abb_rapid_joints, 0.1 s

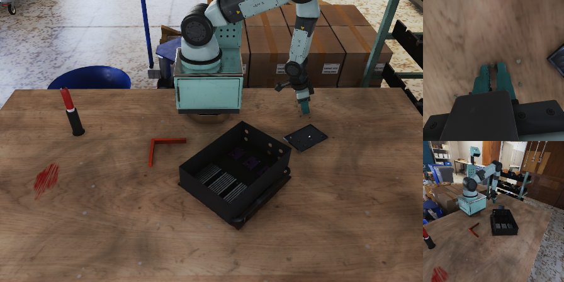R joints -76 57 12 123 23 -21 -30, 19 408 17, 1 33 -94, 100 -4 0, 14. Camera 1176 1 897, -74 1 -67, 1 100 0
MoveAbsJ [-76.4,57.3,12.4,123.2,23.5,-20.9,-29.7], vmax, fine, tool0;
g_MoveTo 13.7;

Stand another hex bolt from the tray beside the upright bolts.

MoveAbsJ [-76.5,56.6,12.3,123.6,23.7,-20.4,-29.7], vmax, fine, tool0;
g_MoveTo 19.7;
